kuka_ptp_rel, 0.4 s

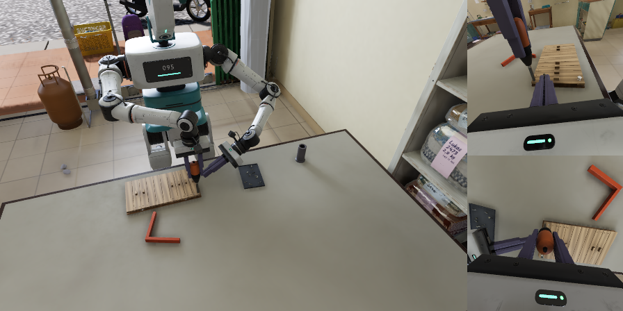R joints 87 2 -89 64 -93 89 -120, 517 26 901, 0 0 -100, 4 -100 0, 38. L joints 31 51 -56 97 -60 38 -78, 461 71 833, 22 -89 -40, -97 -24 0, 2. Torso joints 358. Base. Camera 1398 -36 1761, -73 18 -66, 26 97 -2

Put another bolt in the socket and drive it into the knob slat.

R: PTP_REL {A1 -0.07, A2 -0.17, A3 -0.05, A4 -0.24, A5 -0.04, A6 -0.07, A7 -0.06}
R: GRIP(27.5)
L: PTP_REL {A1 1.91, A2 -7.37, A3 -3.58, A4 -4.68, A5 -4.40, A6 -2.82, A7 1.79}
L: GRIP(0.0)
